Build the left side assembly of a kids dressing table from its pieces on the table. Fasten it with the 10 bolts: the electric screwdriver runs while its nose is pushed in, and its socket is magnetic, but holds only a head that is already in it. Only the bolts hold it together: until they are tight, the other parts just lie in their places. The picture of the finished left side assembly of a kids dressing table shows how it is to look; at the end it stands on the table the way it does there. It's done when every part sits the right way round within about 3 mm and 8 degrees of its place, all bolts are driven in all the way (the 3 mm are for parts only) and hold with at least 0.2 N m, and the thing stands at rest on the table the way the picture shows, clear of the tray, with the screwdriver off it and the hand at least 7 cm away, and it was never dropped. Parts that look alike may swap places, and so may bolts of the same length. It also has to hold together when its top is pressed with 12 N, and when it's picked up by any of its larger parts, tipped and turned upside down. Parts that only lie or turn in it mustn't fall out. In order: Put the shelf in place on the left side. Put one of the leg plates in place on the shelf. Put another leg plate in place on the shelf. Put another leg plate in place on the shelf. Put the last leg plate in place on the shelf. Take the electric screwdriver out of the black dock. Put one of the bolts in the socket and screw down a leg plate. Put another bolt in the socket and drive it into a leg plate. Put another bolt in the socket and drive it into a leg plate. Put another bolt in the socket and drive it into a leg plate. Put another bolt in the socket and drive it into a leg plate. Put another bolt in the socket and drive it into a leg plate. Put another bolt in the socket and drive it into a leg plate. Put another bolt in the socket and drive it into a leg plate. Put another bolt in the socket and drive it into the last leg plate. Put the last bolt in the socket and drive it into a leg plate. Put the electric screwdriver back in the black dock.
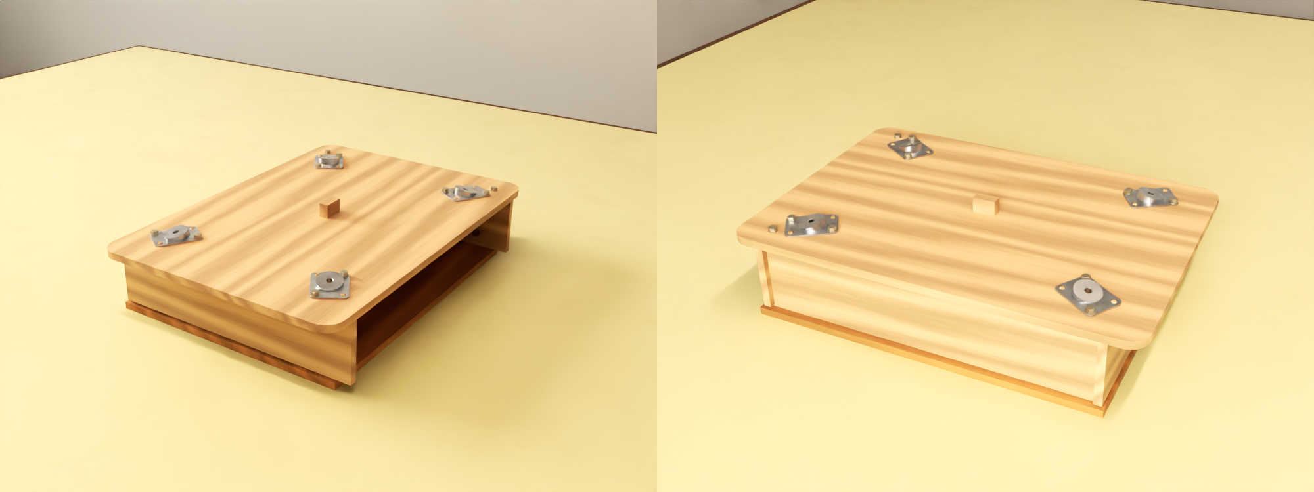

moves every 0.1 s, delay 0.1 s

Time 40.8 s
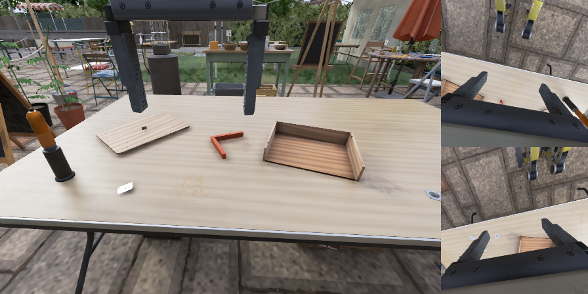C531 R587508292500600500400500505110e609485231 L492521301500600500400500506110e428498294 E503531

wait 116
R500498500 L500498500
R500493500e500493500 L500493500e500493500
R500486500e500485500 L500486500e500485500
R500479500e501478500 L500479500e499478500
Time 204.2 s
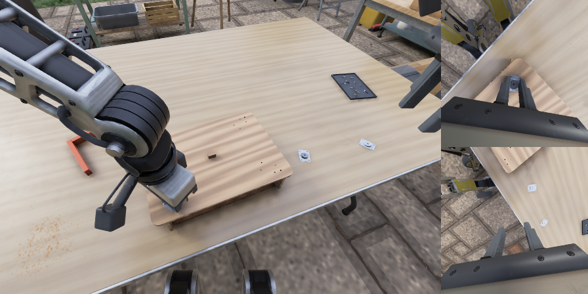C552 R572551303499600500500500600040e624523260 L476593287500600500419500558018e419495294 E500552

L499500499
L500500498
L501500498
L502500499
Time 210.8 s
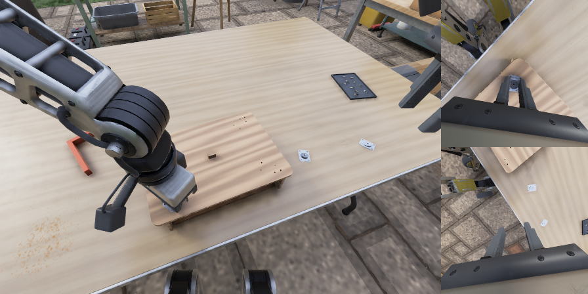C552 R572551303499600500500500600040e624523260 L476594286500600500419500558018e419495294 E500552

hold
L500495500
L500488500
L500482500
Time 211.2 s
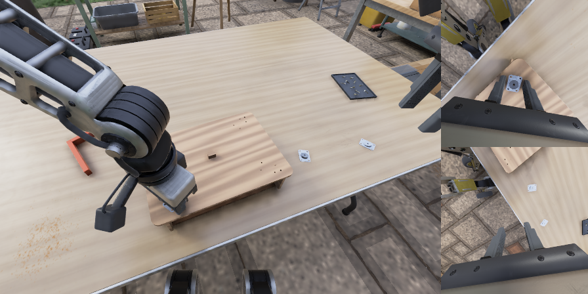C552 R572551303499600499500501600040e624523260 L476593286500600500419500558036e419495293 E500552

L500480500
L500482499e496489491
L500486500
L500491500
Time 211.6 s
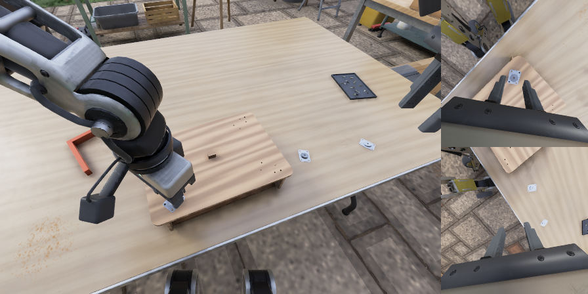C552 R572551303499600500500500600040e624523260 L476585286500600500419500558036e416490290 E500552

hold
hold
hold
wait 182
R500495500 L500494501
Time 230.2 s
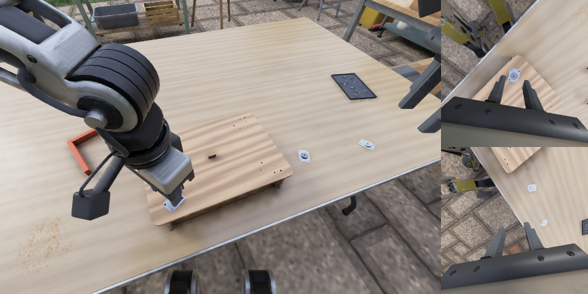C552 R572551303499600499500501600040e624523260 L476583286500600500419500558036e415489288 E500552

R500486500500499500500 L500484501
R498490504500492500500 L494477502500496500500
R494508510500482500500e497499508 L485475505500488500500
R491524515500474500500 L475476508500480500505e469494472
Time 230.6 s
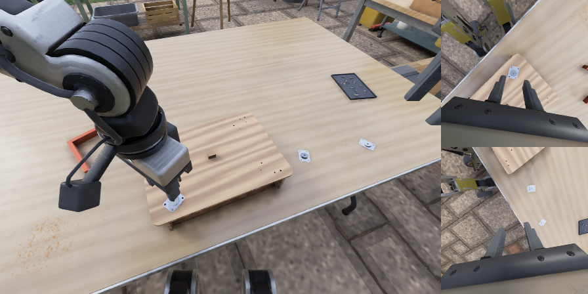C552 R572548303499600500495500600040e623522262 L475577287500600500417500556036e412487285 E500552

R489531517500471500500e495508511 L467480511500474500500
R488532517500470500500 L464482512500471500500
R489531518501470500500 L463483513500471500500e463515472
R489533517501469500500 L462484513500471500500e464525476
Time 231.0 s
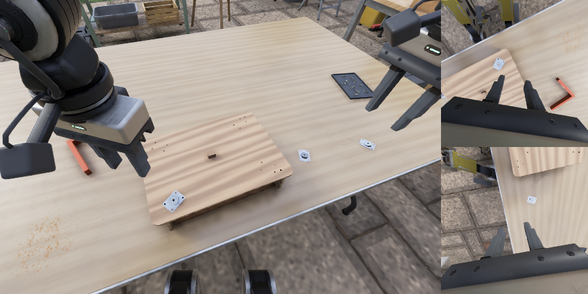C552 R566561311500600499449501586040e620526268 L460566292501600500402501517041e393489269 E500552

R489532517501469500500 L461484513500470501500e468526476
R489532517500470500500 L461484512500470501500e474525477
R489533517500470500500 L461484512500470501503
R489532517501470500500 L462484512500471501500
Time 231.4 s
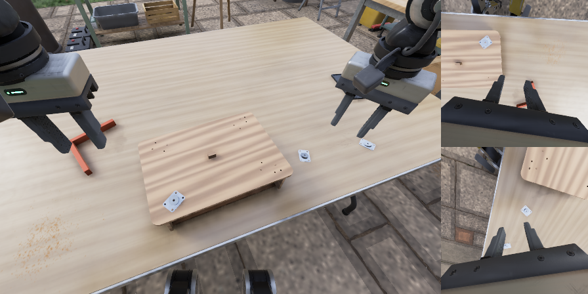C552 R562574318500600499419500559040e618530273 L445560296501600500402501478041e382498261 E500552

R490530516501471500500 L465485511500473501497
R492525513500475500500 L472487509500478501500
R493519510500482500500 L480491507500485500500
R496511506501489500500 L488495504500491500500
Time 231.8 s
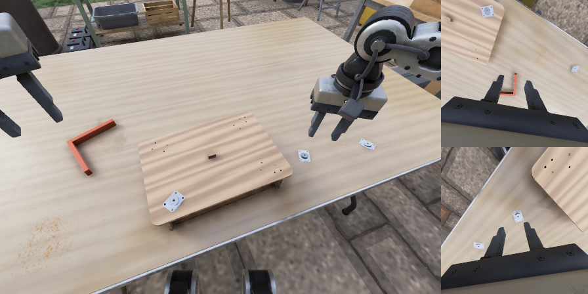C552 R558587324500600500402500520040e613535278 L430553301501600500419501442044e377504253 E500552

R498504502 L495498502500496501505
R500501500500499500500
hold
hold
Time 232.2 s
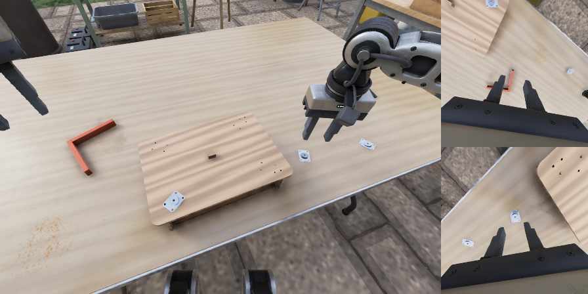C552 R556590326500600500400500509040e612537280 L427552302500600500424500435039e376505252 E500552

hold
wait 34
R500504500500500500487
R499513500
R499522500500501500494
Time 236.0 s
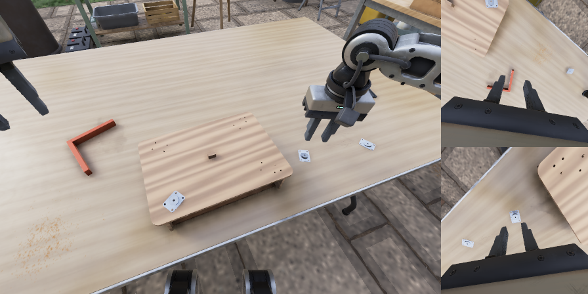C552 R557592326500600500400500510027e612537280 L427552302500600500424500436039e376505252 E500552

R499526500
R500525500
R500519499
R500514499
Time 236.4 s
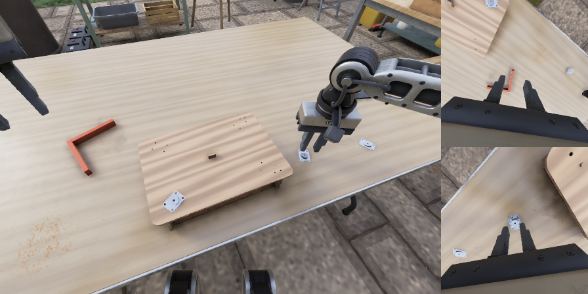C552 R556602326500600500401500510023e611541280 L427552302500600500424500436039e376505252 E500552

R500512500
R500511501
R500510500
R500508500
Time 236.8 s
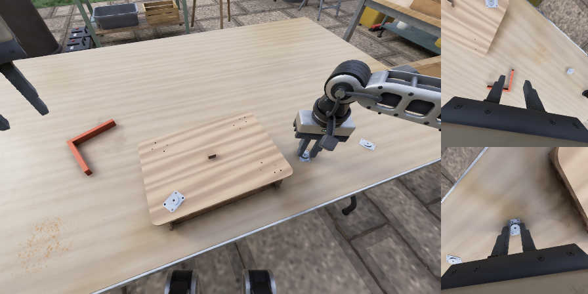C552 R556608326500600500401500510023e611543279 L427552302500600500424500436039e376505252 E500552

hold
hold
R500501500500500500477
hold
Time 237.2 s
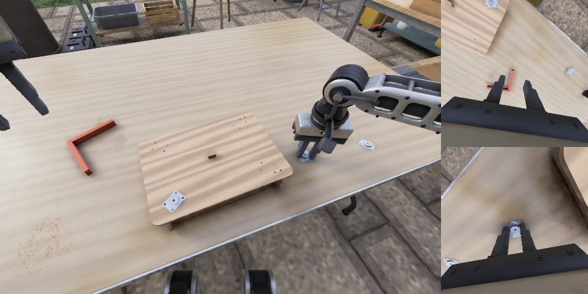C552 R556609326500600500401500510019e611544280 L427552302500600500424500436039e376505252 E500552

hold
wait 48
R500494500
R500483500
R496470502500501500500e501486503
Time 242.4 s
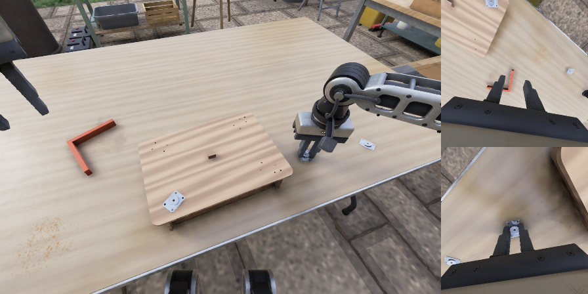C552 R556607326500600500401500510018e611543279 L427552302500600500424500436039e376505252 E500552

R491461503500503500500
R485457505500505500500
R479456507499507500500
R473462510499509500500
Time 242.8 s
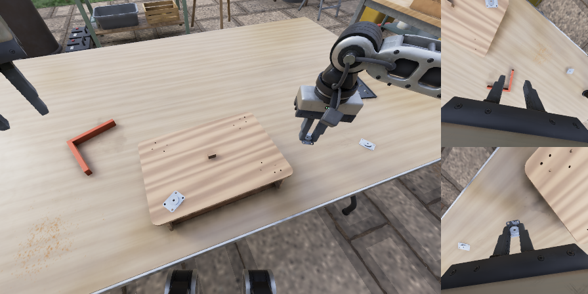C552 R551590328500600500401500516018e609537282 L427552302500600500424500436039e376505252 E500552

R466471513500511500500 L500500500
R460483515500513500500
R455493516500515500500
R454501516500515500500
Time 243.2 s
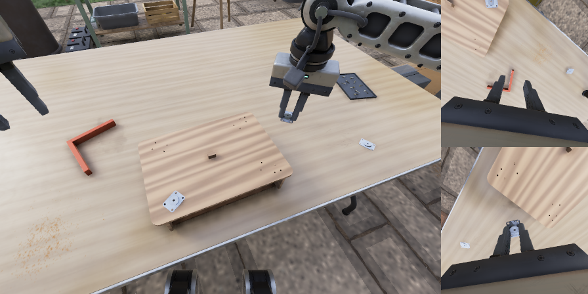C552 R535579333500600499406501534018e598533293 L427552302500600500424500436039e376505252 E500552

R454505516500515500500
R458509514501514501500
R465515512501511501500
R477518508500507500500
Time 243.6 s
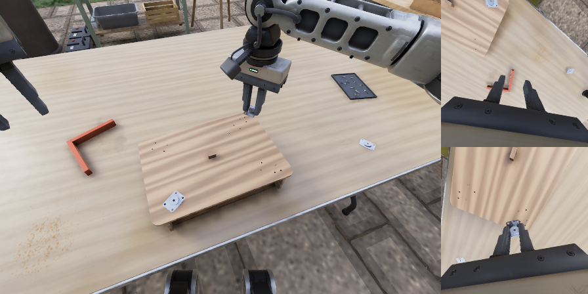C552 R515583341500600499416501555018e576534303 L427552302500600500424500436039e376505252 E500552

R490518503500503500500
R499512500
R501505500
hold
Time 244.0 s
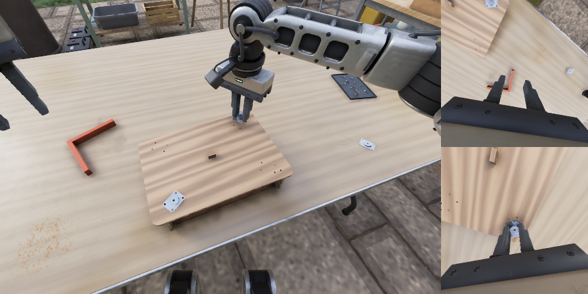C552 R512588341500600499418501557018e573537304 L427552302500600500424500436039e376505252 E500552

hold
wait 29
R500504500
R500508500
R500510499
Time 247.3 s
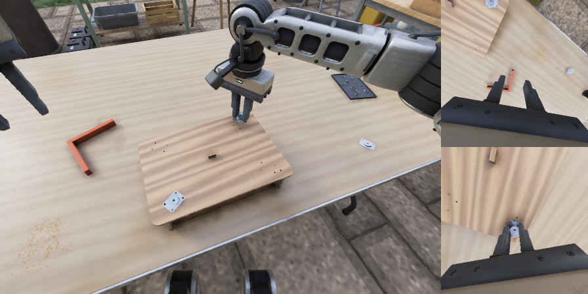C552 R512589341500600499418501557018e574537304 L427552302500600500424500436039e376505252 E500552

R500508499
R500506500
R500504501
R500503501499500500500
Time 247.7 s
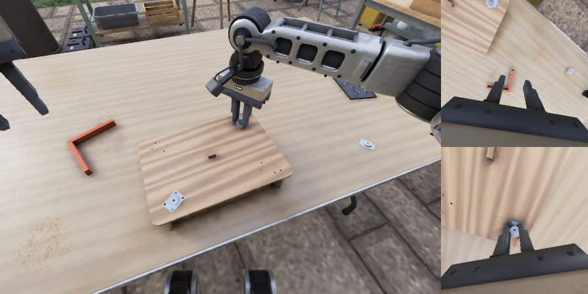C552 R512592341500600499418501557018e574539304 L427552302500600500424500436039e376505252 E500552

R500501501
R499500500500500500500
R499500499
hold
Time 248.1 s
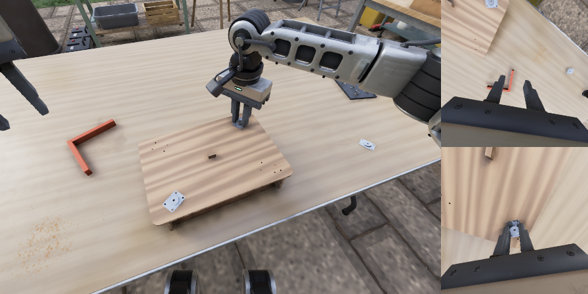C552 R512593341500600498418501557018e573539304 L427552302500600500424500436039e376505252 E500552

R500501498
R501501499
R502501500
hold
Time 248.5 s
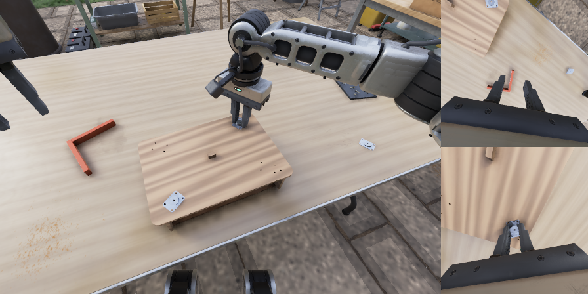C552 R512593341500600499418501557018e574539303 L427552302500600500424500436039e376505252 E500552

R501500501
R501500502
R499500502
R499501501
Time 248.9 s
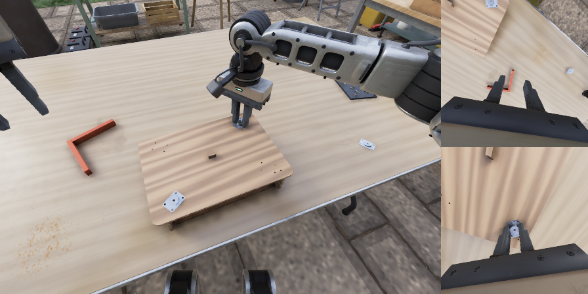C552 R512593341500600498418501557018e573539304 L427552302500600500424500436039e376505252 E500552

R500501500
hold
hold
hold
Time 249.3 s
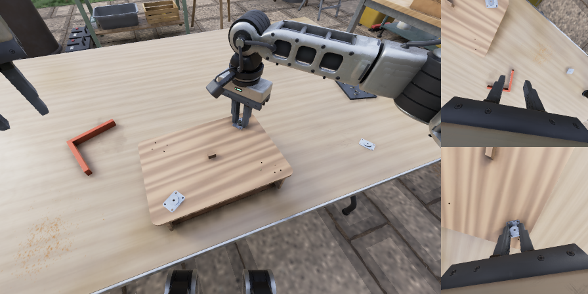C552 R512593341500600498418501557018e574539304 L427552302500600500424500436039e376505252 E500552

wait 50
R500501500500500500518
hold
hold
hold
R500496500
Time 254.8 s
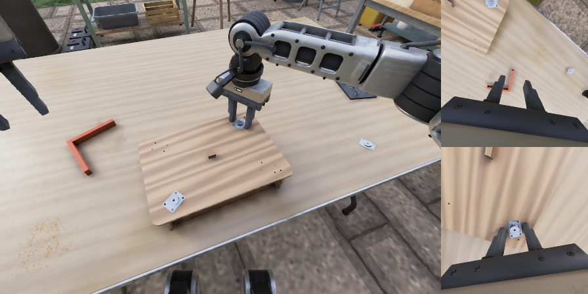C552 R512593341500600498418501557036e574539303 L427552302500600500424500436039e376505252 E500552

R500489500
R500483500
R499481500
R499481500
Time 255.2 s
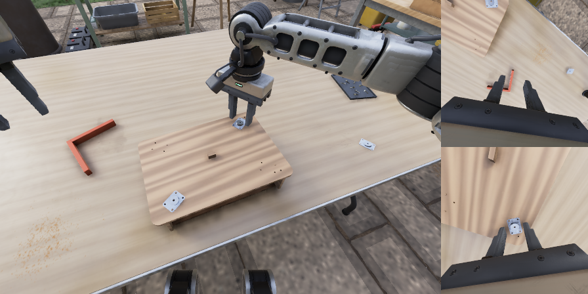C552 R512589341500600498418501557036e574537304 L427552302500600500424500436039e376505252 E500552

R500484500
R500489500
hold
R500499500
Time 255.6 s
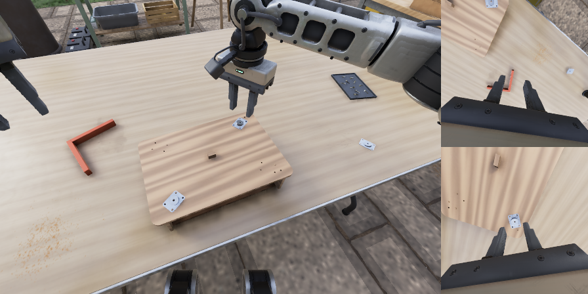C552 R512582341500600498418501557036e574534304 L427552302500600500424500436039e376505252 E500552

hold
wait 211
R500496500
R502487500
R510483500500505500500
